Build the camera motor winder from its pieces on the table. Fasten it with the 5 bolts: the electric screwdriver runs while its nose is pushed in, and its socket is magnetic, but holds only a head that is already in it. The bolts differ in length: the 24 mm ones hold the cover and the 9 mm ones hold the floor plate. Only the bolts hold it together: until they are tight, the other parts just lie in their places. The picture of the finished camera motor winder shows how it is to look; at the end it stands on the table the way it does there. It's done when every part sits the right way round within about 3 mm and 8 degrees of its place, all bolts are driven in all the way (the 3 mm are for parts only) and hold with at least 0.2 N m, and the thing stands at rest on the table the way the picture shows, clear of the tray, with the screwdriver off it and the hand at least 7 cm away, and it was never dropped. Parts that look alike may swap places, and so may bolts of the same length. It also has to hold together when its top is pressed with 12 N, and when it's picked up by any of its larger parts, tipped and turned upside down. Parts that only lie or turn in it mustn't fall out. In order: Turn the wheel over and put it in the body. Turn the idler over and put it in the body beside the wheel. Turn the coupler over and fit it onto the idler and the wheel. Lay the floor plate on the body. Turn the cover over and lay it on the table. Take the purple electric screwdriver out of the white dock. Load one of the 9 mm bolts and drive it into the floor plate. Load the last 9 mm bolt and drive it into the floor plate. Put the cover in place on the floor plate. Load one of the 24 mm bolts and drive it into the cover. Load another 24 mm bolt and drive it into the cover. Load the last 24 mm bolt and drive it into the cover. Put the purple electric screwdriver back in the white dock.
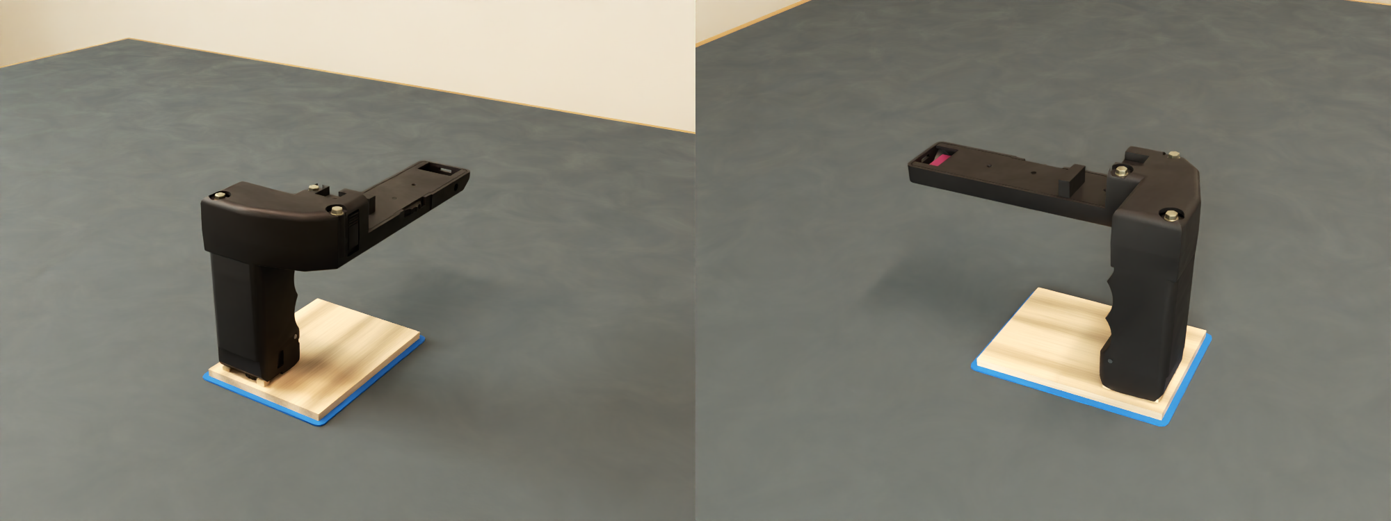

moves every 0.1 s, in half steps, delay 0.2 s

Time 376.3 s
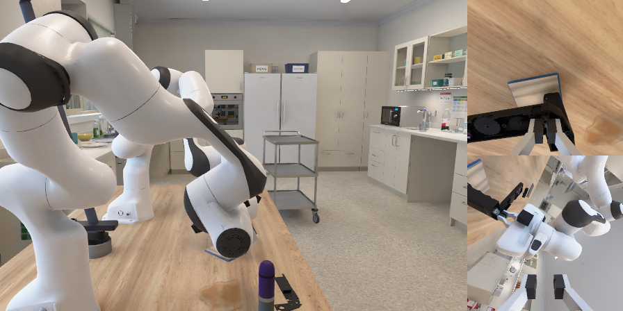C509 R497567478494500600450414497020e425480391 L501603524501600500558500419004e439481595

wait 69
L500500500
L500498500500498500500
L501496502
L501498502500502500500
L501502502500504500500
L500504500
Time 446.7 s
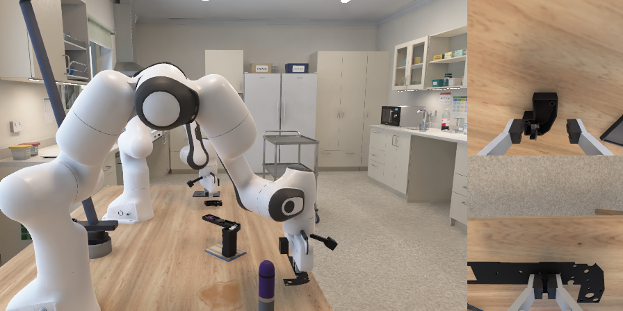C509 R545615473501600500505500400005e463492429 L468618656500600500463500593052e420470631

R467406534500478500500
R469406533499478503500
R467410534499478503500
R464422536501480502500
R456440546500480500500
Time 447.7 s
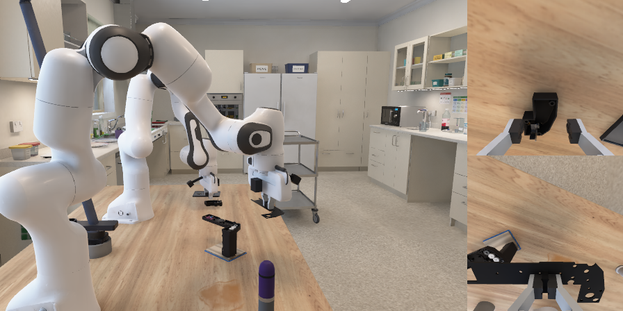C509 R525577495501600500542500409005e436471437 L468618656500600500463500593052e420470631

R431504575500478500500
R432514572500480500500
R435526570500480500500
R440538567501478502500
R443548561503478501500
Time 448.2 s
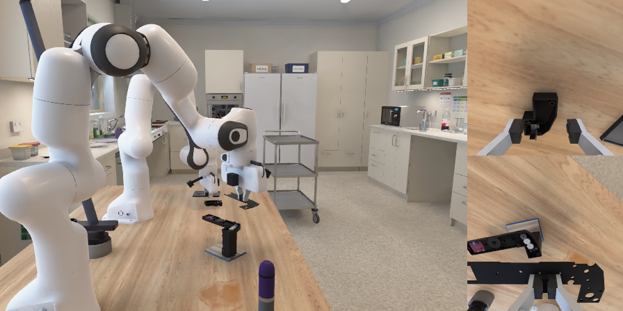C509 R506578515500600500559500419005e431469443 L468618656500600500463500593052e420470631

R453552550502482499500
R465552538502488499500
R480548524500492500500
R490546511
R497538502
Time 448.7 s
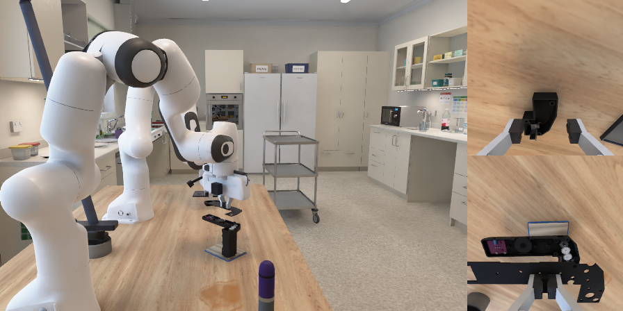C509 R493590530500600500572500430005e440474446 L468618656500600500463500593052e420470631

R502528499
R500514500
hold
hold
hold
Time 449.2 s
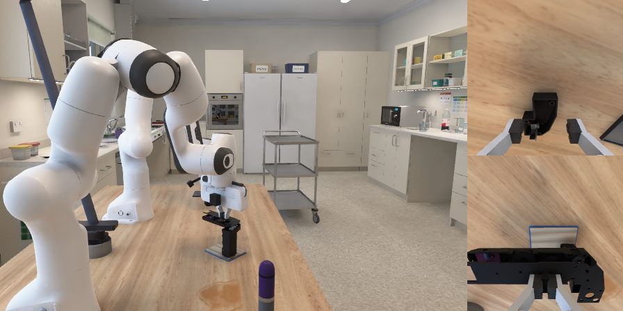C509 R492599531500600500573500431005e446478448 L468618656500600500463500593052e420470631

hold
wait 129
R501500502506500501500
R501500502514500503500
R501500502518500506500e511504477
R499500503517502504500
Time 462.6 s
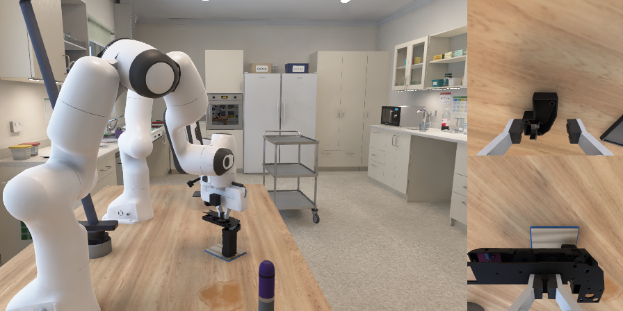C509 R491599531500600503573502432005e446478448 L468618656500600500463500593052e420470631

R498502501511502503500
R500504500
hold
R501502497
R500502496
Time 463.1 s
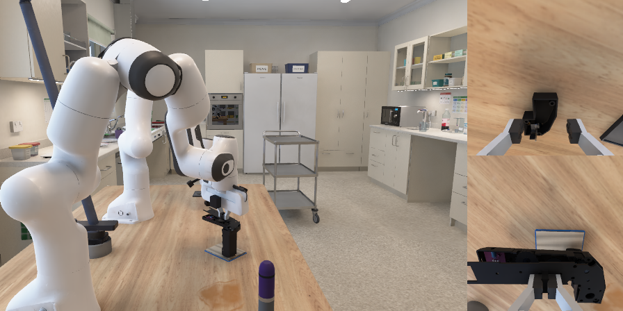C509 R491599531497599512572510431005e448479444 L468618656500600500463500593052e420470631

R500502496
R499502498
R498502501
R499502503
R499502506
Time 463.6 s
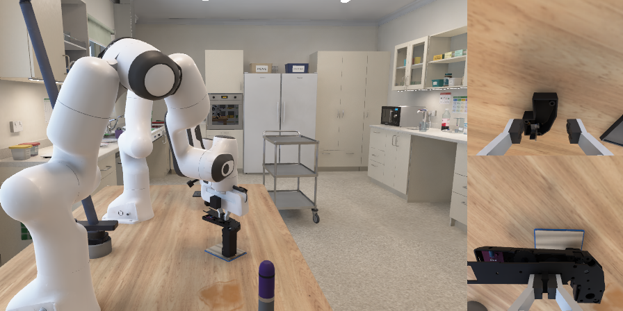C509 R491600531497599512572510432005e448479444 L468618656500600500463500593052e420470631

hold
R499502503500500500500
R498504501499500498500
R500506500497500499500
R500506500496500498500
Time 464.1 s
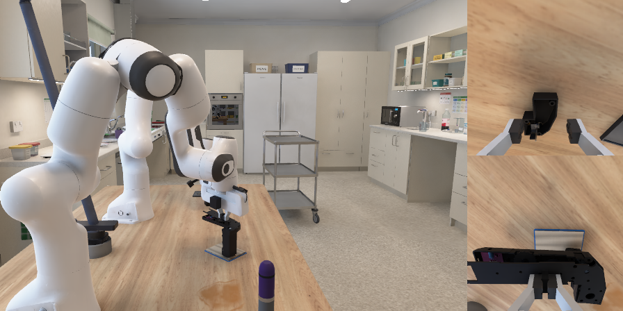C509 R491600531498599511572509431005e448479444 L468618656500600500463500593052e420470631

R500504500496500498500
R500504500495500496500
R500506500495500496500
R500506500495500496500
R503508501495502496500
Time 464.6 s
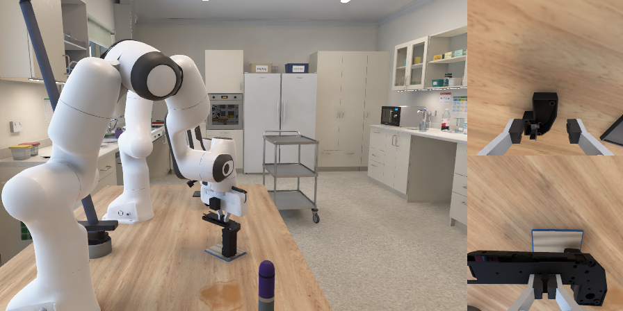C509 R491602531500600507572505431005e448479446 L468618656500600500463500593052e420470631

R503506501495502496500
R503504501498502497500
R500502500499500498500
R500502500500498500500
R499502498
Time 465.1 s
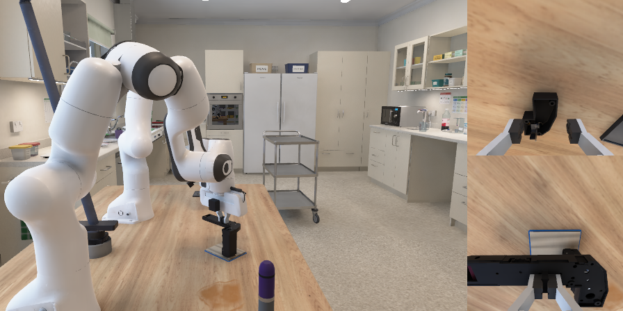C509 R491603531503600504572500431005e448479449 L468618656500600500463500593052e420470631

R497502499500496500500
R497502499498498501500
R497502499496498505500
R499502498496500505500
R500502500496500505500
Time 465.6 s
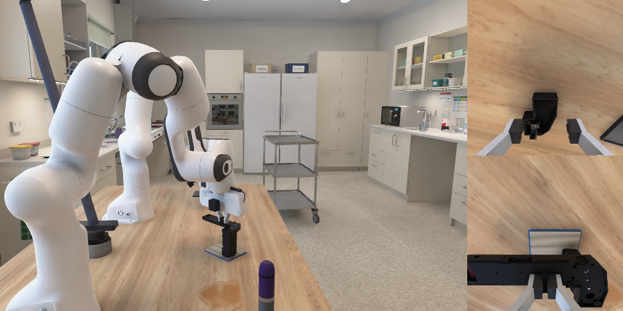C509 R491603531503600503573500432005e448479449 L468618656500600500463500593052e420470631

hold
R500502500498502501500
hold
hold
hold
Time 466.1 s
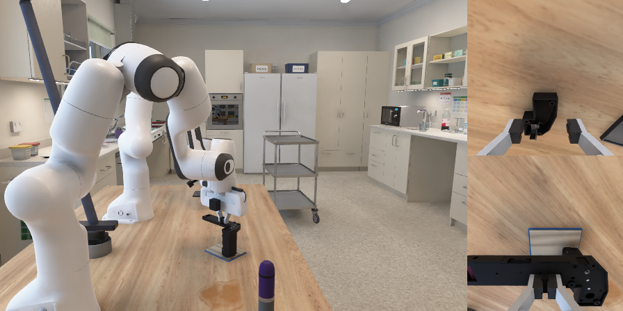C509 R491603531500600500573500431005e449480449 L468618656500600500463500593052e420470631

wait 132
R500500500
hold
hold
R500500500500500500514
R500500500500500500508
hold
hold
hold
hold
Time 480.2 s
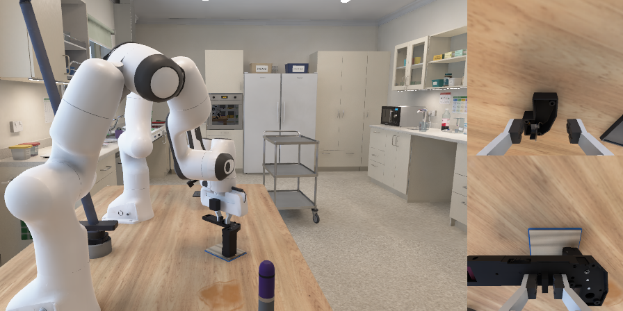C509 R491603531500600500573500431013e449480449 L468618656500600500463500593052e420470631

hold
R500498500
R500496500
R500490500
R500484500
R502476499
R502468499
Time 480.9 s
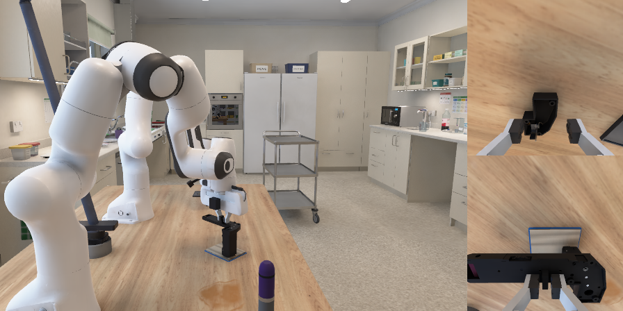C509 R491602531500600500573500431013e448480449 L468618656500600500463500593052e420470631

R502470499
R501480502
R500490500
R500496500
hold
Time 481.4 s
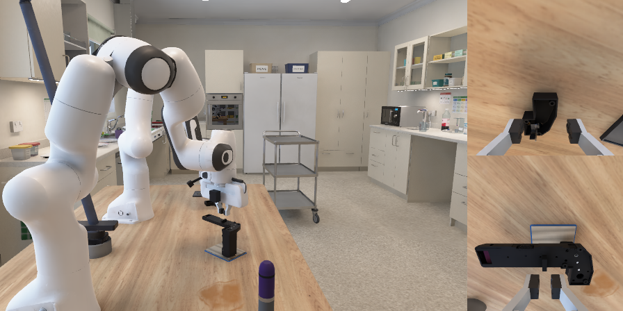C509 R491595531500600500573500431013e444476448 L468618656500600500463500593052e420470631

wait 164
L500502500
L500506500
L500510500
L500516500
L500522500
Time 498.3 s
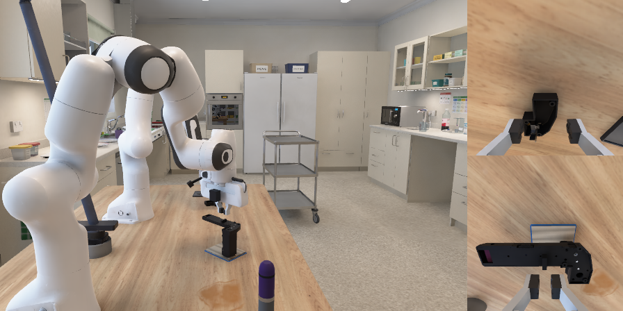C509 R491595531500600500573500431013e443476448 L468618656500600500463500593052e421470632

L498522501
L498518501
L500514500
L500512500
L500508500
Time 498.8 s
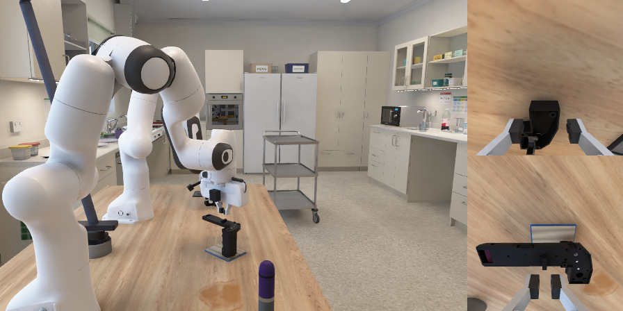C509 R491595531500600500573500431013e443476448 L468623656500600500463500593052e426473635

L502506499
hold
hold
L500500500500500500492
hold
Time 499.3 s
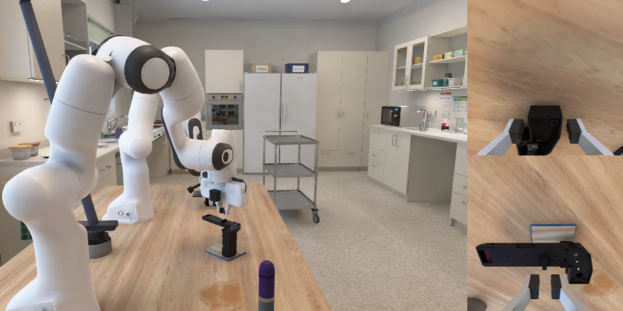C509 R491595531500600500573500431013e443476448 L468625656500600500463500593052e428475636

hold
L500500500500500500492
hold
L500500500500500500492
hold
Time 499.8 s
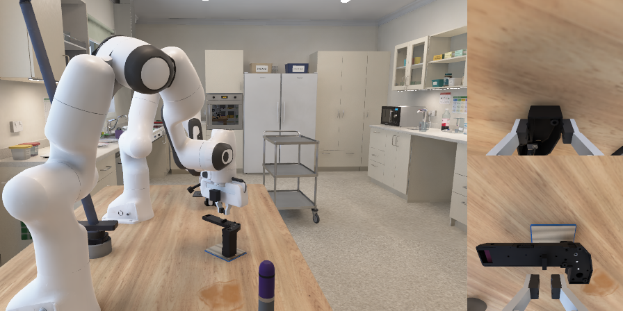C509 R491595531500600500573500431013e443476448 L468625656500600500463500593036e428475636

hold
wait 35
L500498500498500501500
R500494500 L500492500494496501500
R500488500500502500500 L501482497490492504500
R500480500504510500500 L501468494482486509500
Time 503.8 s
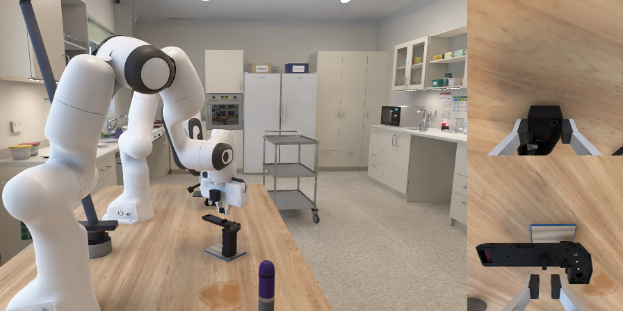C509 R491595531500600500573500431013e443476448 L468625656499600499463501593035e428475636

R498476501508520498500 L503458486475482513500
R501472502512536497500 L505450474470478516500
R499470503518550498500 L507444458469476519500
R501470502522560498500 L508438448470478521500
R501470502525562499500 L510436444470478521500
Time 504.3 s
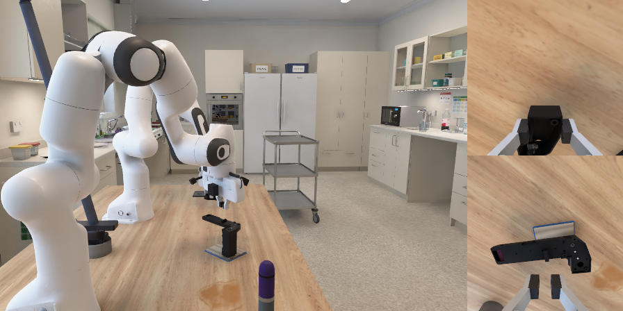C509 R491589531502600507557505418013e438473447 L469615652491597479448514584035e418470634

R501468502527562502500 L512438443470478523500
R499466503526560505536 L512438443470480523500
R498464501526560508500 L512438443471480525500
R498462501527560509500 L513440445471480525500
R498462501531558512500 L514446442470482528500
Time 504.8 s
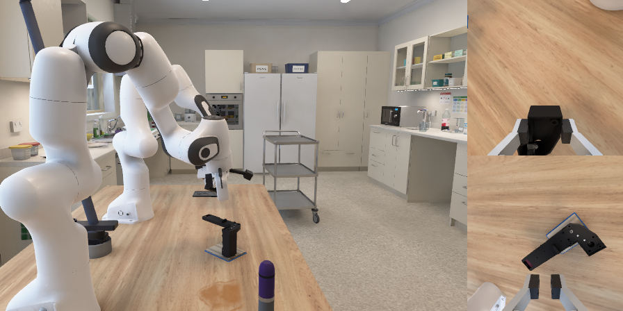C509 R491580532510596527503527404013e425468447 L472599637481586452429522567035e411466625

R498462501530556514500 L514452439471482529500
R498462501531556516500 L515464432472484531500
R497460502531556521500e438498517 L517474428471484529500
R496462500532554522500 L519480425472486531500
R497462502534552524500 L522482425473486533500
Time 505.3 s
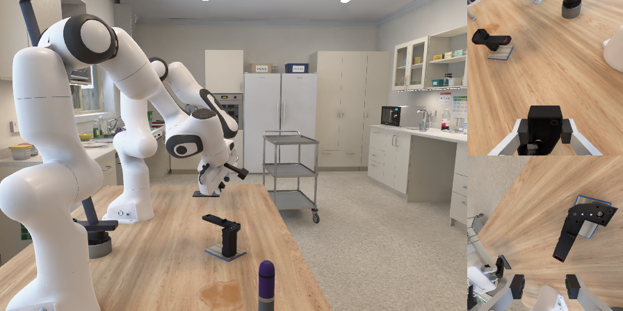C509 R491570532518587546451549428049e409465451 L475586620471565430414515549035e412466624

R497460499536550527500 L523482423473488533500
R498458501537548529500 L524482424473488533500
R500460500537546529500 L523482423475490532500
R498462501536544532500 L523480423476492534500e540526527
R498462501538542535500 L522478421474494535500
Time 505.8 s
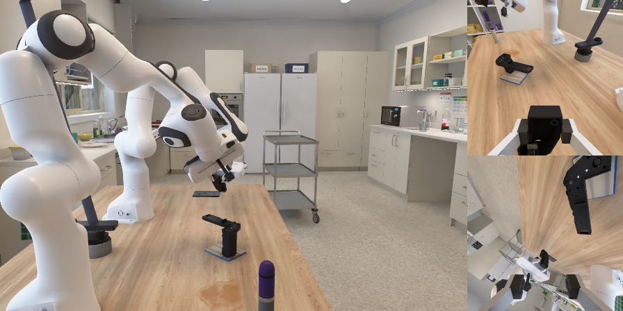C509 R490559533525574563415548479049e395465453 L482581601465537414407498537035e422470630

R498464504541540536500 L523480423474494535500
R497478502541538536500 L525482422475494536500
R494494501540536539500 L526480423477496535500
R494514499541534540500 L524480424475498536500
R496528500542532542500 L524480424475500536500
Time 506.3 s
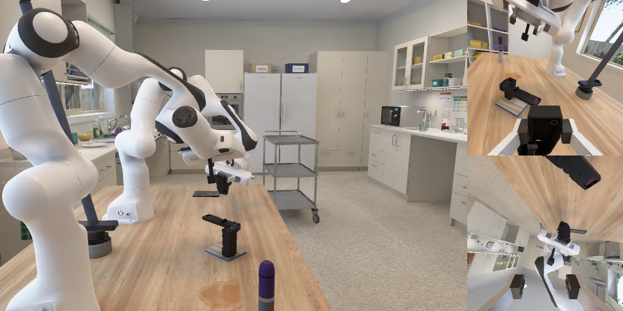C509 R489551533531557576405515527049e387466451 L488576580462506408410476535035e433478636

R493536500542528542500 L522482425475502536500
R492536502541524540500 L522482428476502534500
R497532511535520535500 L517482433481502530500
R504528521526514526500 L512484439484504524500
R512524535514506515500 L501486448489502516500
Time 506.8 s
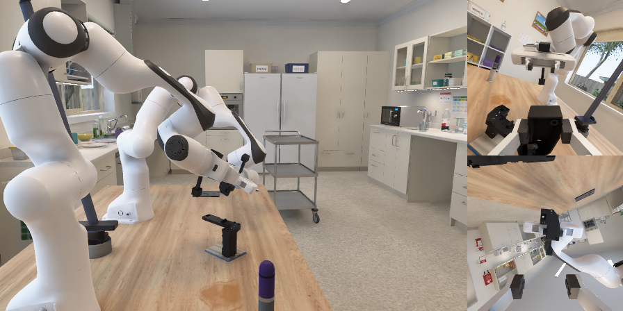C509 R488559534535538585420465549049e394465450 L494570561463475410421458544035e445489639

R517520539 L493488458
R515514533501500502500 L492490472
R509508523 L493494481
hold
hold
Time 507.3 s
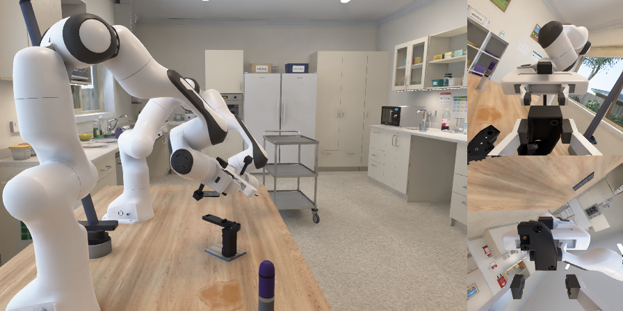C509 R491564542536534587426453549049e411465450 L494566549465466413426453548035e450492636

R500500500
L500500500
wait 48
R501500502
R502502503
R504504510
R507506515
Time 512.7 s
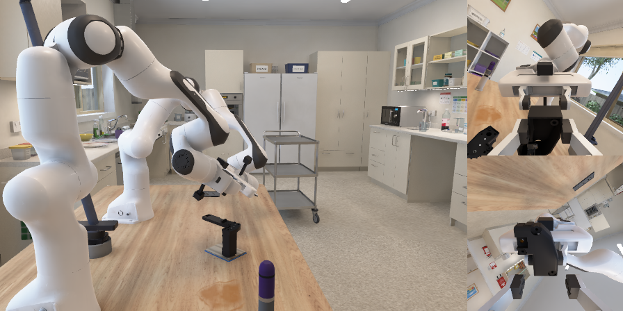C509 R491564543535534587426453548049e413465450 L493566549465466413426453548035e449491636

R508506516 L500500500498500501500
R507506515
R506504513
R504504510
R501500506
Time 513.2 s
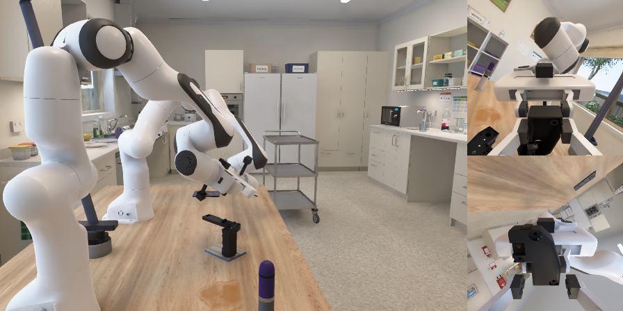C509 R493565546535534587426453548049e419466450 L493566549465465413426453548035e450492636

R500500504
hold
hold
hold
R500500500500500500492
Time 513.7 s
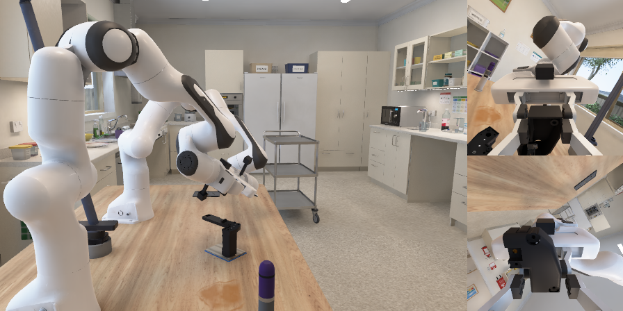C509 R493566548535534587426453548049e422467450 L493566549465465413426453548035e450492636

hold
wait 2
R500500500500500500492
hold
R500500500500500500492
hold
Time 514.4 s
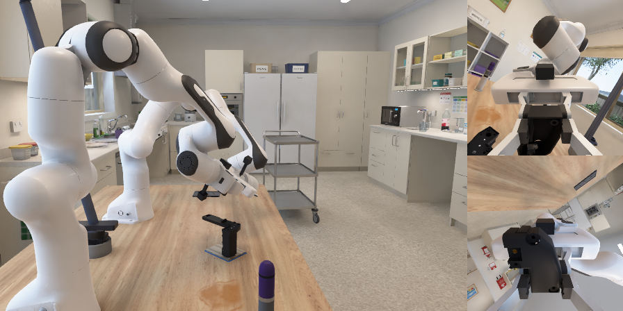C509 R493566548535534587426453548035e422467450 L493566549465465413426453548035e450492636

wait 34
L500500500500500500517
hold
hold
hold
hold
